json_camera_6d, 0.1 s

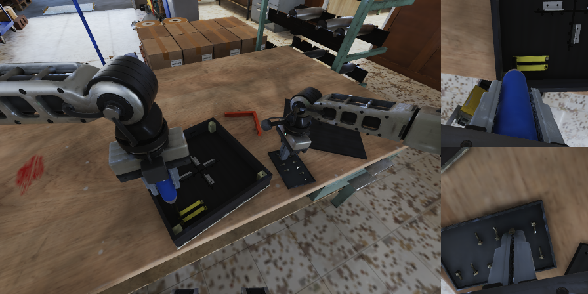R 210 28 617, -1 66 75, -20 -73 65, 2. L -110 75 369, 0 67 74, 94 -26 24, 31. Base. Head -1 48. Camera 1267, 0 -67 -75
{"right": {"position": [0.210, 0.028, 0.617], "rotation": [-0.979, 0.144, -0.146, -0.205, -0.734, 0.647], "gripper": 0.002}, "left": {"position": [-0.110, 0.075, 0.369], "rotation": [-0.348, -0.697, 0.626, 0.937, -0.256, 0.236], "gripper": 0.031}, "base": [0.000, 0.000, 0.000], "head": [-0.014, 0.842]}

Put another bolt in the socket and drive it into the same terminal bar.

{"right": {"position": [0.200, 0.021, 0.589], "rotation": [-0.971, 0.039, -0.237, -0.185, -0.749, 0.636], "gripper": 0.000}, "left": {"position": [-0.110, 0.078, 0.372], "rotation": [-0.349, -0.697, 0.626, 0.937, -0.257, 0.236], "gripper": 0.000}, "base": [0.000, 0.000, 0.000], "head": [-0.015, 0.842]}
